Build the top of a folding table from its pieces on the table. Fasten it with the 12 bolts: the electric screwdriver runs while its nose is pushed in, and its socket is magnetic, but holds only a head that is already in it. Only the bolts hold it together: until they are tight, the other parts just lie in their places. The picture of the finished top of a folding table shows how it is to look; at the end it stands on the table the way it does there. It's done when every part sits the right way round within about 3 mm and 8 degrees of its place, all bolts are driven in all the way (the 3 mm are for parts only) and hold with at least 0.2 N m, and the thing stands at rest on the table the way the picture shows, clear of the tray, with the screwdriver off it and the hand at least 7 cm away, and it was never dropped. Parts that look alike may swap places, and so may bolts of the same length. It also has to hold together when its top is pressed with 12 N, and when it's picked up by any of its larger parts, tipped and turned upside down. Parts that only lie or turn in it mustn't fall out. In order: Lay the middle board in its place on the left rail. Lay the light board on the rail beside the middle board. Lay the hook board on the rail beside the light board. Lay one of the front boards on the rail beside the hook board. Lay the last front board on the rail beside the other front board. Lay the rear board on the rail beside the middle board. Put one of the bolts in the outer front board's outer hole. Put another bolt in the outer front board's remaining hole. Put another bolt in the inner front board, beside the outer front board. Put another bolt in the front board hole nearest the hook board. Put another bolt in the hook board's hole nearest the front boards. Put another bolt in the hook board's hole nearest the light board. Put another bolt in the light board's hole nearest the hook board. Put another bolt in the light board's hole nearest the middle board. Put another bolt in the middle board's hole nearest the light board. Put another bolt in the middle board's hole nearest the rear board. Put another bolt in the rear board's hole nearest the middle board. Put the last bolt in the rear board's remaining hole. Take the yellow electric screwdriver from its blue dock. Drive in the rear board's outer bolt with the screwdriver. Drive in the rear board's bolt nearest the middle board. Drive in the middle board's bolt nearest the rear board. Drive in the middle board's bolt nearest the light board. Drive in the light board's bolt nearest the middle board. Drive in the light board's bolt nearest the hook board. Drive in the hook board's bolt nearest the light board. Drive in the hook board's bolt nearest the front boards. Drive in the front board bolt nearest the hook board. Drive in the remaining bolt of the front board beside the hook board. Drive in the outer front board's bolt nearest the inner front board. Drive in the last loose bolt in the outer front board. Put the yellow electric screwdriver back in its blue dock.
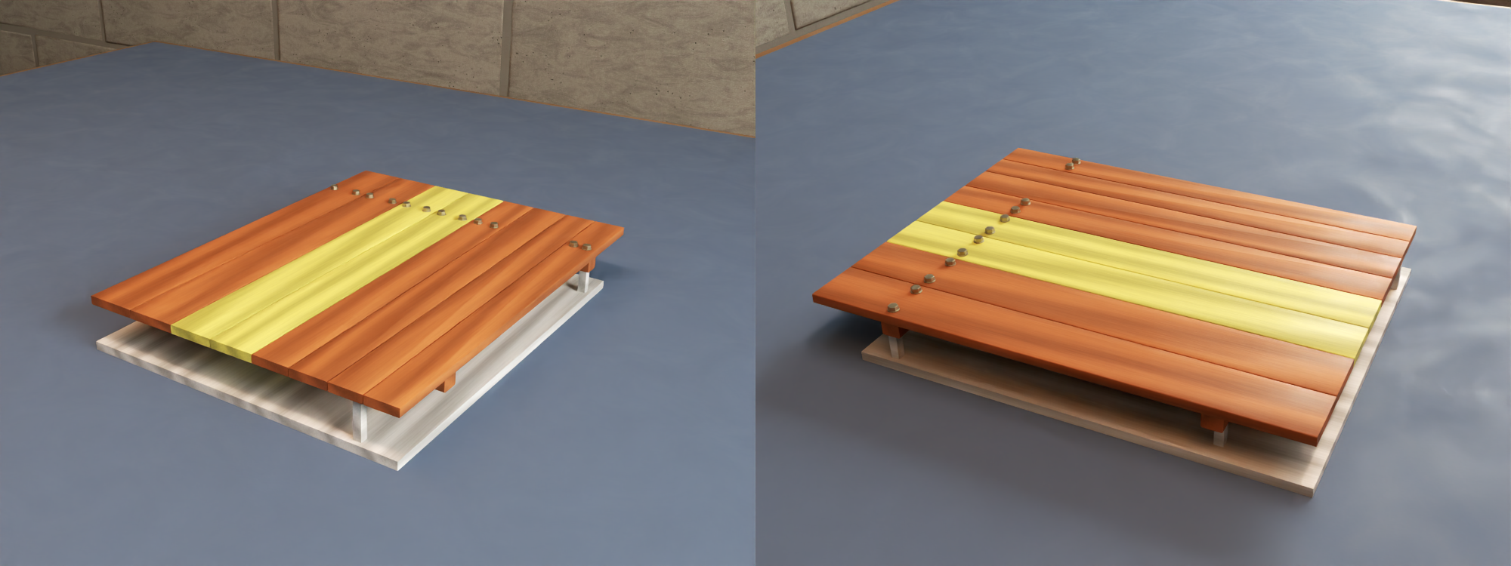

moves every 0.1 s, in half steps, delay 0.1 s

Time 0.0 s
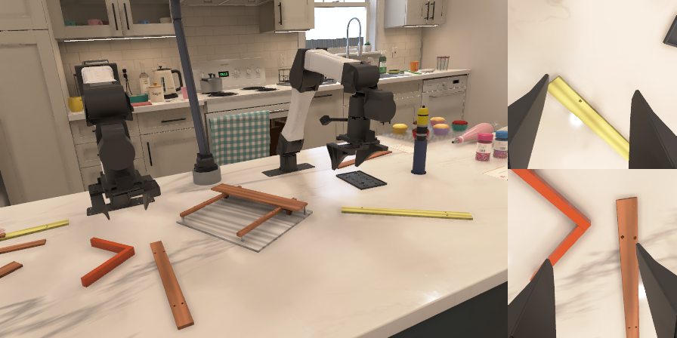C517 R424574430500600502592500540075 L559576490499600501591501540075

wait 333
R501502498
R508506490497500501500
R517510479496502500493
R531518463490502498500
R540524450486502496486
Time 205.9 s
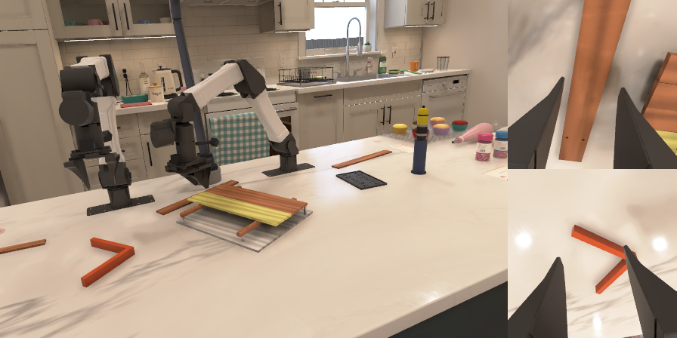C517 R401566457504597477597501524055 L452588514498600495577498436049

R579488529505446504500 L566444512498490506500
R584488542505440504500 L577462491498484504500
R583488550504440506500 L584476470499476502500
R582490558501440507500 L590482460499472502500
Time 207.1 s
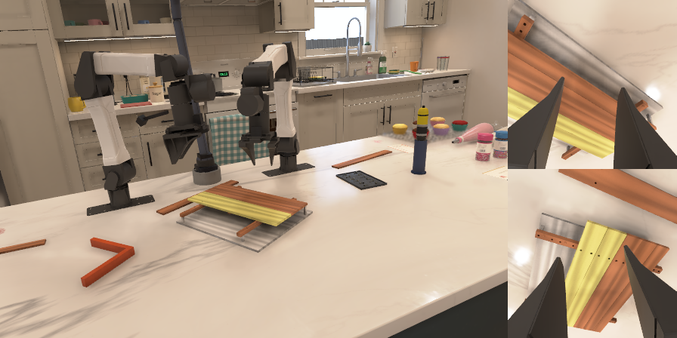C517 R445562495514599494514504599055 L504572501499599487599499487049

R531542561504440500500 L604488520498462499500
R528554553506440496500 L605490529499462497500
R523558549507440494500 L604492537499462497500
R518560551505440493500 L599494548499460497500
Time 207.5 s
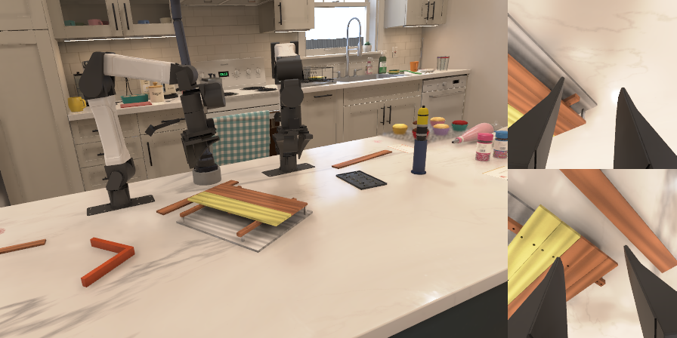C517 R451571507517598503473501596055 L525570504504599485599498514049

R515562552506440492500 L595494557499458497500
R513564547505448493500 L590494565499458497500
R509562536504456495500 L584496569499458497500
R506556526504468495500 L572498571501460498500
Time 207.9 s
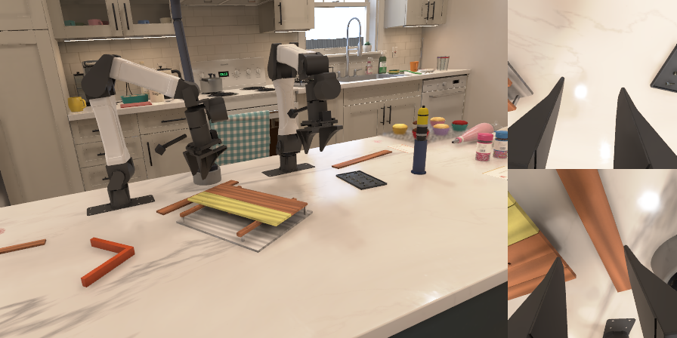C517 R454582516520597514439501579055 L544569515510598485591497542049

R502548516503478497500 L556500569501464498500
R501538509 L539500557501472498500
R500528506 L526502541501482498500
R498518504500498500500 L514502523500490500500
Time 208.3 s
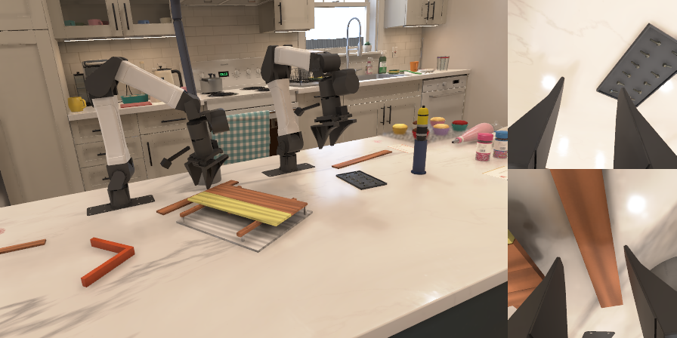C517 R455591519520596518430501571055 L555569526515598488579496562049

R498510504 L505502513502496501500
hold
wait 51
R502504501
R502508501
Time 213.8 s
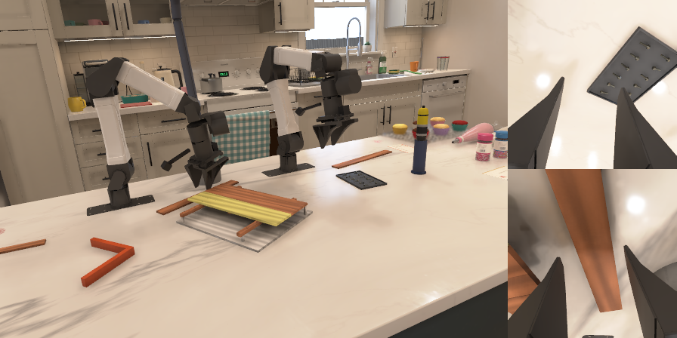C517 R455592519520596518429502571055 L556569528515598488577496564049

R499516502
R497520501498500499500
R497520501
R498516499
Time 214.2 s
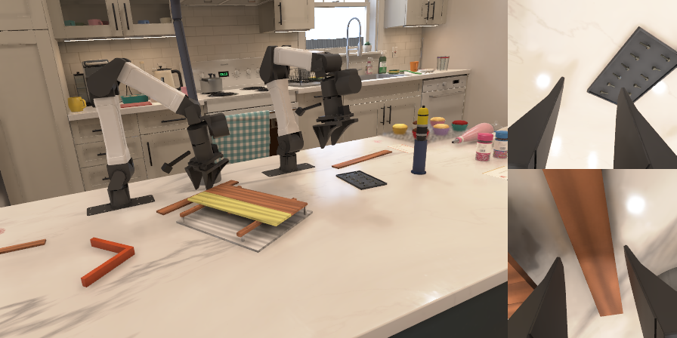C517 R455594519520596517429502571055 L556569528515598488577496564049

R498512499
hold
hold
hold
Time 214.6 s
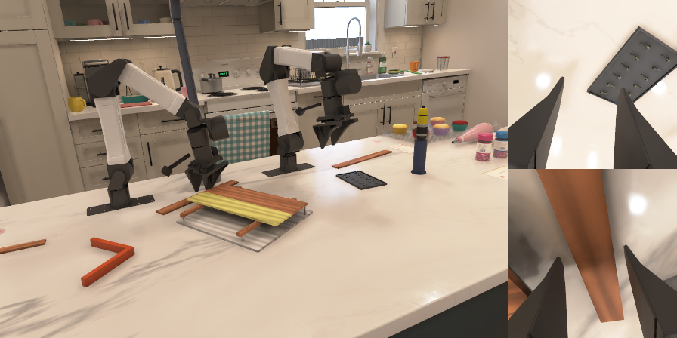C517 R455596519520596517430502571055 L556569528515598488577496564049

hold
R500502500
hold
R500504500
R499506502
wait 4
R497504501499500502474
hold
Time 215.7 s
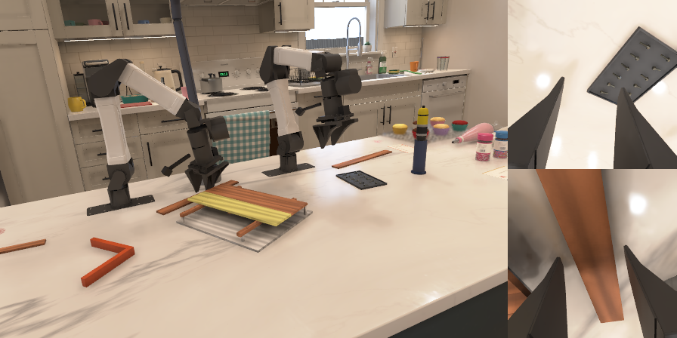C517 R455596519520596517430502571055 L556569528515598488577496564049

R498504499
hold
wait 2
R498502499498500499490
hold
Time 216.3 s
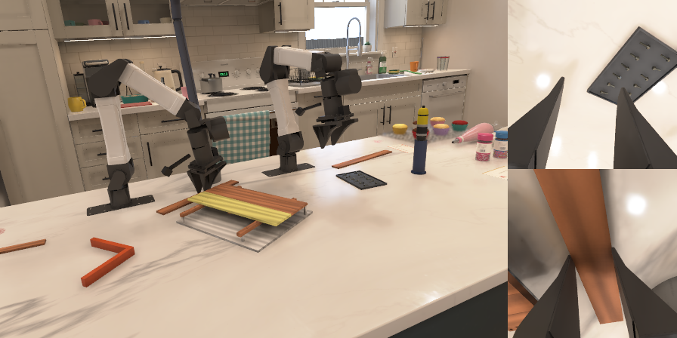C517 R455596519520596517430502571035 L556569528515598488577496564049

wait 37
R500500500 L501500503501498498500
R503490499500500500500 L507502505499494497500
R505476498501500498500 L515504511498486495500
R506460496499502497500 L524512516497476492500
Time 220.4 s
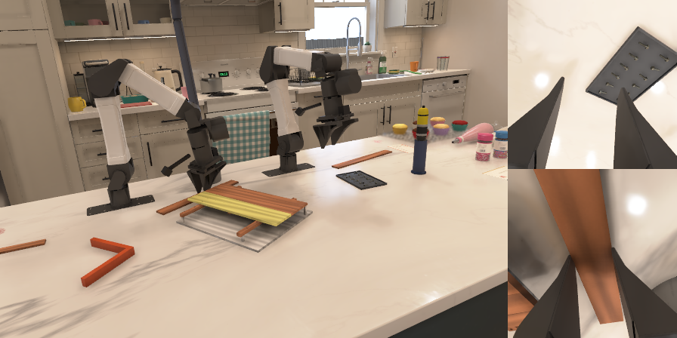C517 R454596519520597517430502571034 L557569528516598488576496565049

R506448490499508497500 L533518525496466490500
R509438478499518497500 L540522534496454488500
R513436464498528499500 L544522540495448487500
R517446453498540504500 L545522547495446485500
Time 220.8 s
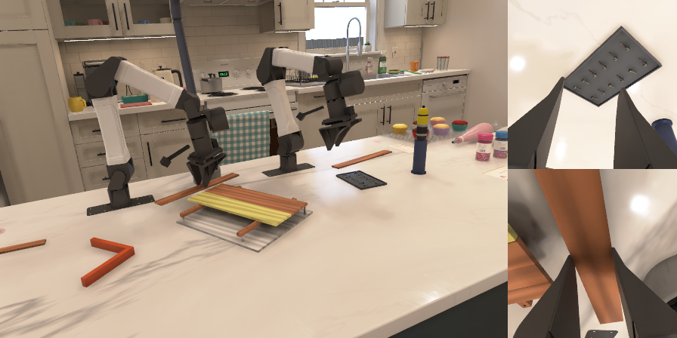C517 R455588517521597515434503575034 L563572533524597491559493580049

R523460445500550504500 L545520553495444485506
R532472438503556503500 L543522559495444485500
R538482434504558502500 L540522560496444483500
R544492432504558500500 L536524560496444483500
